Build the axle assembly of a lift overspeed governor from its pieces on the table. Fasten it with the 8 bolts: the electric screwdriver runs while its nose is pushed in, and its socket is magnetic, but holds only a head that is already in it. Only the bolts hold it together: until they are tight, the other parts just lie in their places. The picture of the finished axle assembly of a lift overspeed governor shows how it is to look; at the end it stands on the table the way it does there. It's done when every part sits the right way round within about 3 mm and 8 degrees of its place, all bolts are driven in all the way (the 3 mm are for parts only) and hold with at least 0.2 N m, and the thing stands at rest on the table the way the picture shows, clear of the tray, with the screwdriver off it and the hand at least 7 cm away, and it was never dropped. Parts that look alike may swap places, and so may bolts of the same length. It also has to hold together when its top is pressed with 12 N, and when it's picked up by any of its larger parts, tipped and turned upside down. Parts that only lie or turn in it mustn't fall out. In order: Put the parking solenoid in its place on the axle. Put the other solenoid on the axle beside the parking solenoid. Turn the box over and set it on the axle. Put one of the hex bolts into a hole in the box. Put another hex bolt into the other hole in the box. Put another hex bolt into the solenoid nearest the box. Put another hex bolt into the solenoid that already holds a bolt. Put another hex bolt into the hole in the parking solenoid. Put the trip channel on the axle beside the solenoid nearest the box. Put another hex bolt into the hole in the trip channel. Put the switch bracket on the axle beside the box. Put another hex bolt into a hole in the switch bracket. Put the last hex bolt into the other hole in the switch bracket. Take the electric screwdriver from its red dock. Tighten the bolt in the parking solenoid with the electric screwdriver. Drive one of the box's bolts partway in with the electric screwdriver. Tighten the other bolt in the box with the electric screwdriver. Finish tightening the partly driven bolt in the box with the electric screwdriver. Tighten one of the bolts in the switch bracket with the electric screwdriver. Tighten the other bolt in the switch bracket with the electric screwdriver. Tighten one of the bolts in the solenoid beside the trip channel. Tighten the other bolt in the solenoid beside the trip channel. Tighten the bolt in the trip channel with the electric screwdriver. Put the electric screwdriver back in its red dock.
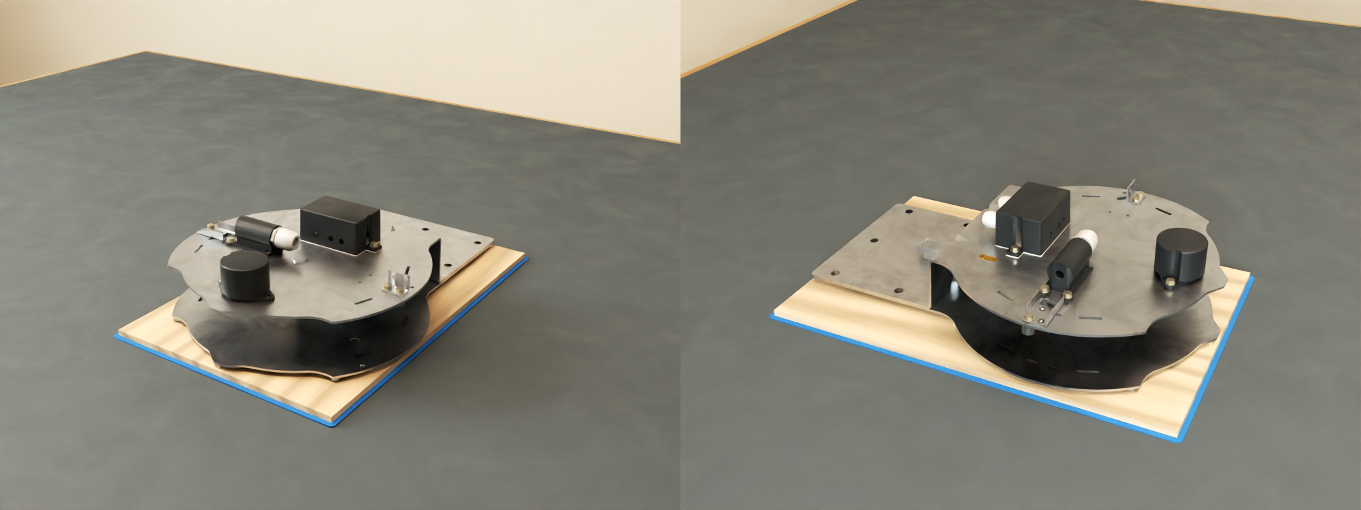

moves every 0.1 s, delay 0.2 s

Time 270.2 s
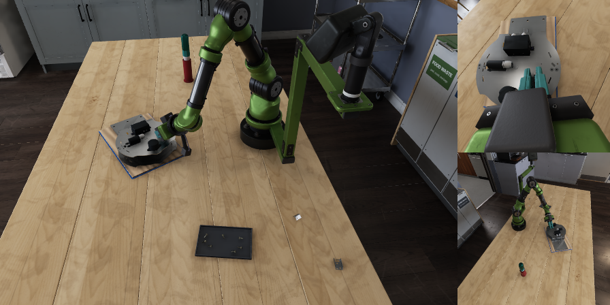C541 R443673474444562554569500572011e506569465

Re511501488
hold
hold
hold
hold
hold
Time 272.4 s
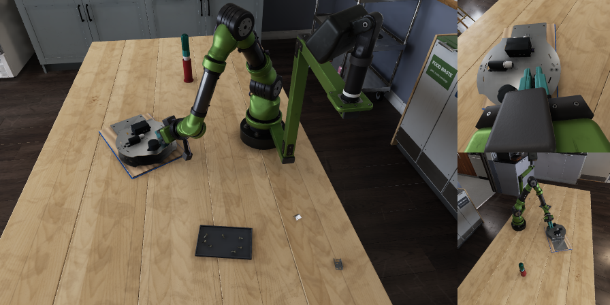C541 R443672474438550560569500572011e508573455

R501499499510500510500
R501499499508500508500
R500499499506500506500
R500500500504500504500
hold
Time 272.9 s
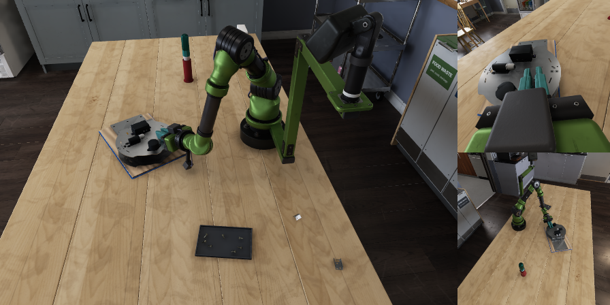C541 R443672473431527567569500572011e507582443

hold
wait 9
R500501500
R500502500
R500502500
R500502500
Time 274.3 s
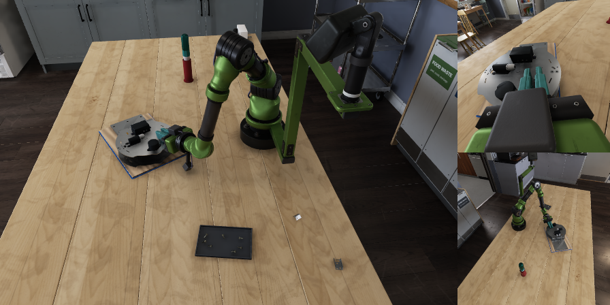C541 R443672473430526567569499572011e507584442

R500503500
hold
R500500500500500500500
hold
hold
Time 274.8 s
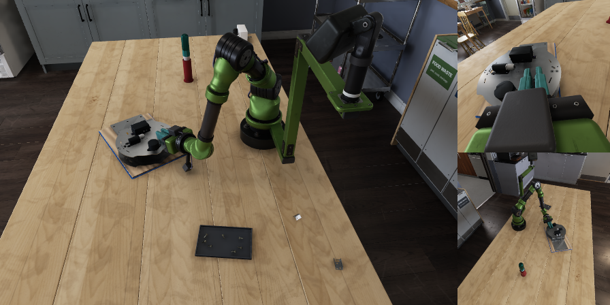C541 R443672474430525567569500572011e507584441

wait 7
R500500500500500500489
hold
hold
hold
hold
hold
